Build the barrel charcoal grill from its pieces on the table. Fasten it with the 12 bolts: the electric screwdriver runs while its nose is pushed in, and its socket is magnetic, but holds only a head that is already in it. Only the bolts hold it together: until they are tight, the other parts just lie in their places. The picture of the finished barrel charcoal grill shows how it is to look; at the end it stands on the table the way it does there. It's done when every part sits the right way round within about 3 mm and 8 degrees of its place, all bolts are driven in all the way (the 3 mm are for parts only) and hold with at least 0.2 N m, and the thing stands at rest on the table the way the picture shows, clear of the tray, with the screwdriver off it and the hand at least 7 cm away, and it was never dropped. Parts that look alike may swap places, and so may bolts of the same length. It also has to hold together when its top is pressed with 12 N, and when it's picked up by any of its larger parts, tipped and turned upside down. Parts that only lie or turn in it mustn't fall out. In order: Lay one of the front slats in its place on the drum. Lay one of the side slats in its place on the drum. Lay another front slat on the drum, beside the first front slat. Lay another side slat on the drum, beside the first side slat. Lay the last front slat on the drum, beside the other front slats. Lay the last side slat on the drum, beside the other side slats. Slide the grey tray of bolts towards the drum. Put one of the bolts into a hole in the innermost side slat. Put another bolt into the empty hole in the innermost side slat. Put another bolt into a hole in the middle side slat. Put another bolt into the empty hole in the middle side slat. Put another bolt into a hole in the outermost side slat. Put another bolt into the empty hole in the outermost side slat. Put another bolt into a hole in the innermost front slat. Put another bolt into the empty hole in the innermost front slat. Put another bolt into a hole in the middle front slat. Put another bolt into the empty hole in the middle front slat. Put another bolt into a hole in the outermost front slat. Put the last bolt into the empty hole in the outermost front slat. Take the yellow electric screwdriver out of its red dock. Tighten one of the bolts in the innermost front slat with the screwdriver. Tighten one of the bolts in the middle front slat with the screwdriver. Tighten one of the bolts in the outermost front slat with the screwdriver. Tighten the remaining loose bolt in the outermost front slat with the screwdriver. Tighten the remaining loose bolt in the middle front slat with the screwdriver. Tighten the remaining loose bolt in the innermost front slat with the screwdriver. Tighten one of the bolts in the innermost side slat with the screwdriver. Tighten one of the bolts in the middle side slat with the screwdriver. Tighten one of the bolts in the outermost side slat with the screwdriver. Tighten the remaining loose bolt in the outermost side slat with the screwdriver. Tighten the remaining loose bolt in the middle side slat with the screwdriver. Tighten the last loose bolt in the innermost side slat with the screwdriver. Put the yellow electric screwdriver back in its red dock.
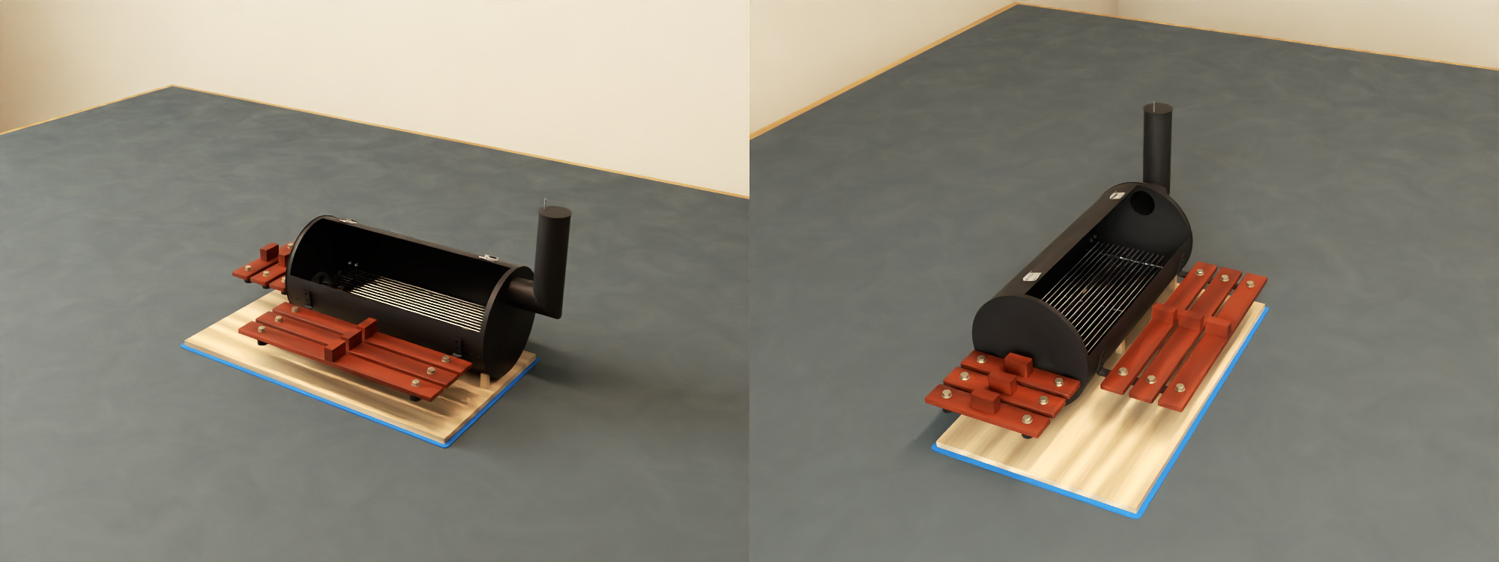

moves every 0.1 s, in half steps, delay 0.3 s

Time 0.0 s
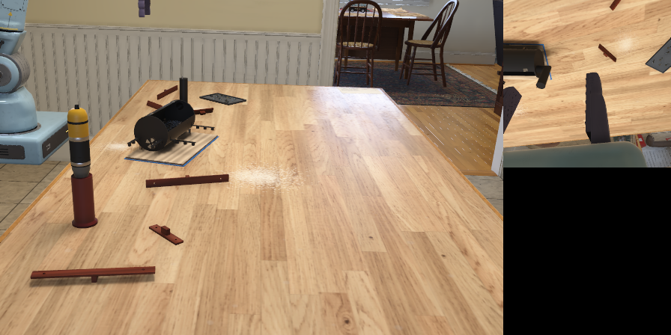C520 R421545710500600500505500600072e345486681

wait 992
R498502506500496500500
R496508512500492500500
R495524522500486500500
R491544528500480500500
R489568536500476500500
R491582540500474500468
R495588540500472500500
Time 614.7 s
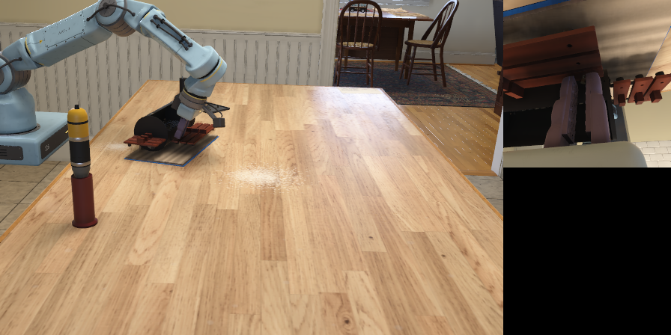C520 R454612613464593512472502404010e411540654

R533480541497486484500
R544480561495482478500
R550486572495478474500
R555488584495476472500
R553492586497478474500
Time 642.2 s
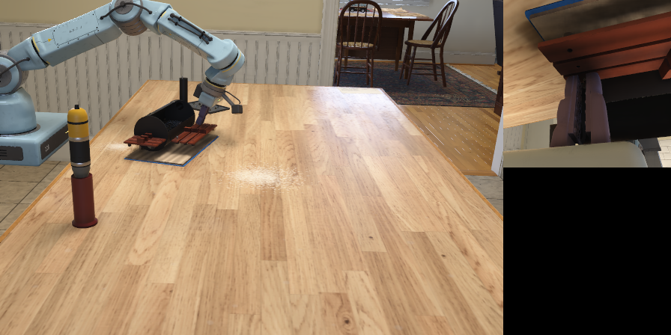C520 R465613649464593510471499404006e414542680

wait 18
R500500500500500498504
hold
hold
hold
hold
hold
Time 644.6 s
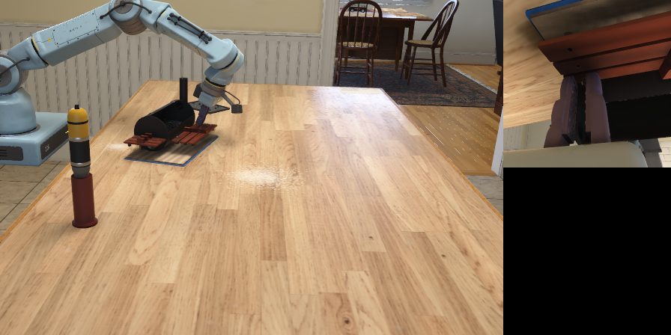C520 R465613649465593510471499404010e414542680

hold
hold
hold
hold
hold
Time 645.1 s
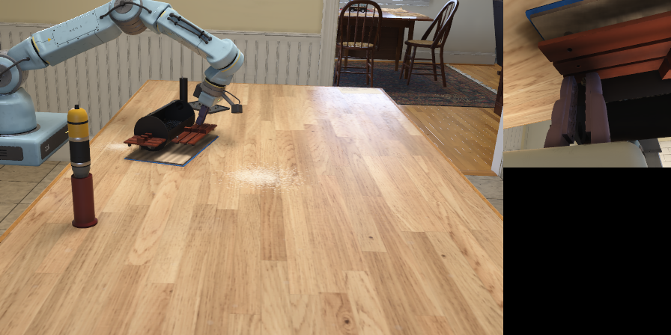C520 R465613649465593510471499404010e414542680

hold
hold
hold
hold
hold
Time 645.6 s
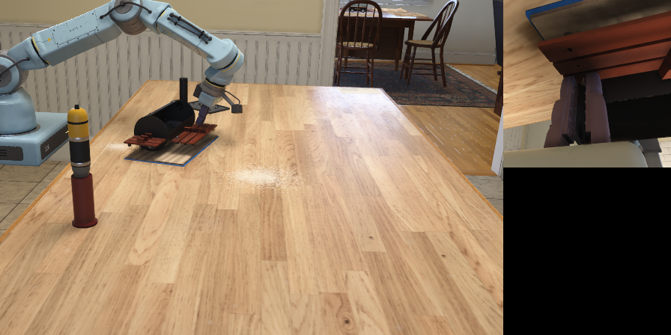C520 R465613649465593510471499404010e414542680

hold
hold
hold
hold
hold
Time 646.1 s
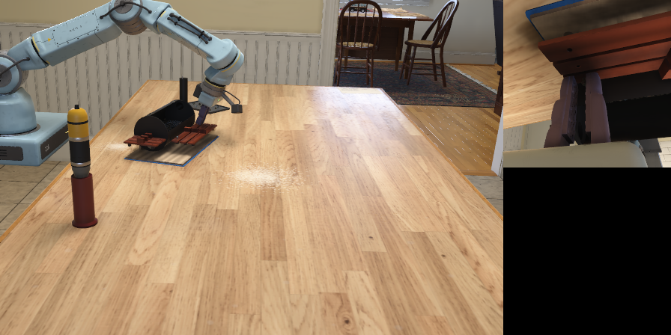C520 R465613649465593510471499404010e414542680

hold
hold
hold
hold
hold
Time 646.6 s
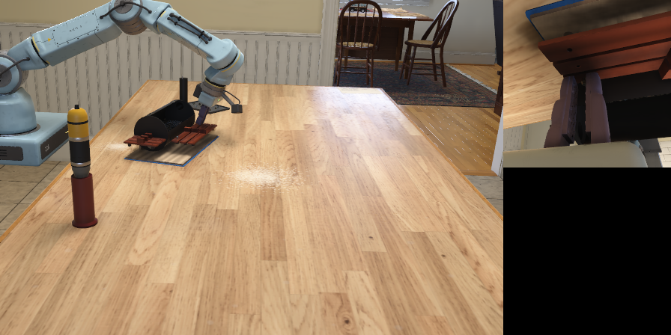C520 R465613649465593510471499404010e414542680

hold
hold
hold
hold
hold
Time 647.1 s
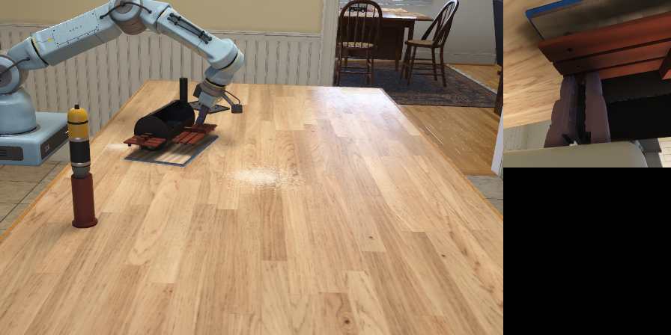C520 R465613649465593510471499404010e414542680

hold
hold
hold
hold
hold
